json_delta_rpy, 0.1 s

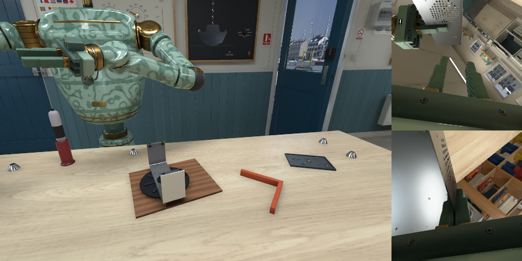R 580 -156 371, 55 49 -68, -7 83 55, 1. L 515 1 378, 65 -76 -1, 68 58 -45, 30. Base. Camera 1002 308 364, -93 13 -35, 15 99 -1

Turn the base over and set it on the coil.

{"right": {"position": {"x": 2.2, "y": 2.2, "z": 8.6}, "rotation": {"roll": 3.1, "pitch": 1.1, "yaw": -2.4}, "grip": 0.00}}
